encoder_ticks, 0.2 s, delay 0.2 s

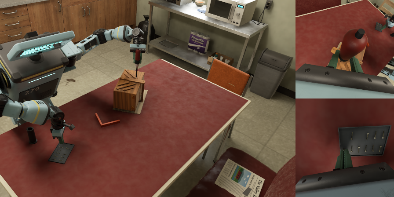R joints 138 19 -125 110 95 -56 -139, 447 -78 32, 3 2 -100, 70 -72 0, 2. L joints 95 107 -51 85 136 -83 -60, 388 601 312, 51 -49 -71, -69 -72 0, 33. Torso joints 354. Base. Camera 1482 -586 1174, -51 63 -59, 73 68 8
3615,2266,624,3304,3126,1409,469,2,3132,3270,1469,3011,3593,1108,1365,33,354,0,0,2048

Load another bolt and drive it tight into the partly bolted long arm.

3629,2276,670,3377,2894,1524,667,0,3130,3270,1447,3009,3597,1119,1353,23,363,0,0,2048
